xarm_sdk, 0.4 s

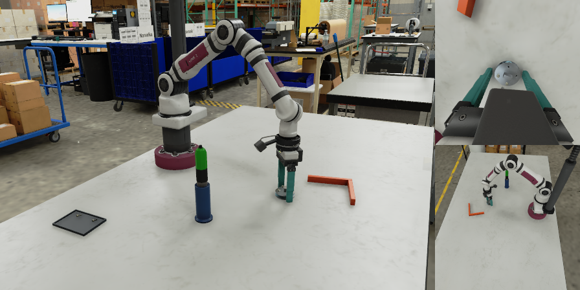R 439 -64 13, 0 0 -100, 62 -79 0, 68. Camera 748 -943 504, -49 80 -35, 86 51 -3
arm.set_servo_cartesian([439.4, -63.7, 12.8, -179.9, 0.1, 38.2])
arm.set_gripper_position(727)

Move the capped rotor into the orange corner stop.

arm.set_servo_cartesian([439.2, -64.3, 12.5, -180.2, -0.3, 38.2])
arm.set_gripper_position(290)
